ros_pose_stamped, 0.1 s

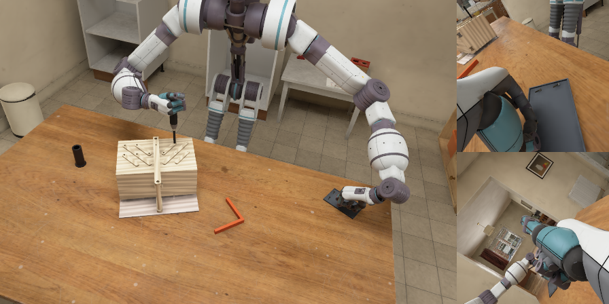R 465 -49 366, -57 82 5, 82 57 3, 0, tips 84 118 99, 32 46 76, 7 44 71. L 465 660 17, -11 -2 -99, 13 99 -3, 0, tips 24 -49 133, 28 -66 135, 9 -54 84. Base. Camera 1587 381 1150, -74 -17 -65, -29 95 8
right_pose: {position: {x: 0.4649, y: -0.0485, z: 0.3657}, orientation: {x: -0.309, y: -0.616, z: -0.344, w: 0.639}}
right_gripper: {position: 0.0000}
right_thumb: {thumb_x: 0.0839, thumb_y: 0.1176, thumb_z: 0.0986}
right_index: {index_x: 0.0321, index_y: 0.0462, index_z: 0.0759}
right_middle: {middle_x: 0.0070, middle_y: 0.0442, middle_z: 0.0714}
left_pose: {position: {x: 0.4654, y: 0.6599, z: 0.0172}, orientation: {x: -0.065, y: -0.996, z: 0.013, w: 0.054}}
left_gripper: {position: 0.0000}
left_thumb: {thumb_x: 0.0240, thumb_y: -0.0494, thumb_z: 0.1326}
left_index: {index_x: 0.0277, index_y: -0.0655, index_z: 0.1351}
left_middle: {middle_x: 0.0087, middle_y: -0.0539, middle_z: 0.0840}
base: {forward: 0.0000, left: 0.0000, turn_left: 0.000}

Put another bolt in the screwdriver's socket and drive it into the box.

right_pose: {position: {x: 0.4658, y: -0.0487, z: 0.3632}, orientation: {x: -0.307, y: -0.611, z: -0.345, w: 0.644}}
right_thumb: {thumb_x: 0.0839, thumb_y: 0.1183, thumb_z: 0.0988}
right_index: {index_x: 0.0325, index_y: 0.0478, index_z: 0.0742}
right_middle: {middle_x: 0.0071, middle_y: 0.0472, middle_z: 0.0686}
left_pose: {position: {x: 0.4657, y: 0.6597, z: 0.0182}, orientation: {x: -0.064, y: -0.996, z: 0.014, w: 0.055}}
left_gripper: {position: 0.0003}
left_thumb: {thumb_x: 0.0247, thumb_y: -0.0520, thumb_z: 0.1316}
left_index: {index_x: 0.0277, index_y: -0.0630, index_z: 0.1338}
left_middle: {middle_x: 0.0087, middle_y: -0.0543, middle_z: 0.0829}
